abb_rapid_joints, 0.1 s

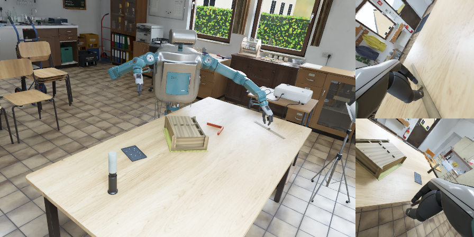R joints 27 65 -2 137 57 -93 43, 430 -328 218, 0 0 -100, 100 0 0, 9, tips 15 29 124, 15 64 126, 6 43 74. L joints 43 68 -39 64 58 -40 14, 533 647 52, 1 15 -99, -94 -33 -6, 11, tips 15 -28 124, 15 -65 125, 7 -44 75. Torso joints 259. Base. Camera 2228 -407 841, -90 19 -40, 16 98 10
T_ROB_R: MoveAbsJ [27.2,64.8,-2.3,137.3,56.8,-92.9,42.5], vmax, fine, tool0;
T_ROB_R: g_MoveTo 9.4;
T_ROB_R: Set_thumb [15.3,29.4,124.1];
T_ROB_R: Set_index [15.0,64.1,125.8];
T_ROB_R: Set_middle [6.2,43.5,74.3];
T_ROB_L: MoveAbsJ [42.9,68.4,-39.4,63.6,58.5,-40.0,13.5], vmax, fine, tool0;
T_ROB_L: g_MoveTo 11.0;
T_ROB_L: Set_thumb [14.9,-28.3,124.4];
T_ROB_L: Set_index [15.2,-64.8,124.9];
T_ROB_L: Set_middle [6.7,-43.8,74.6];
Set_torso [258.7];
Set_base [0.0,0.0,0.0];

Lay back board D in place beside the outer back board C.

T_ROB_R: MoveAbsJ [27.3,64.8,-2.4,137.3,56.8,-92.9,42.5], vmax, fine, tool0;
T_ROB_R: g_MoveTo 9.6;
T_ROB_R: Set_thumb [15.1,29.4,124.2];
T_ROB_R: Set_index [14.8,64.0,125.8];
T_ROB_R: Set_middle [6.3,43.6,74.3];
T_ROB_L: MoveAbsJ [43.3,67.9,-39.4,62.5,59.0,-39.8,12.4], vmax, fine, tool0;
T_ROB_L: g_MoveTo 11.3;
T_ROB_L: Set_thumb [14.9,-28.1,124.4];
T_ROB_L: Set_index [15.1,-64.9,124.9];
T_ROB_L: Set_middle [6.6,-43.8,74.7];
Set_base [0.2,0.1,0.0];
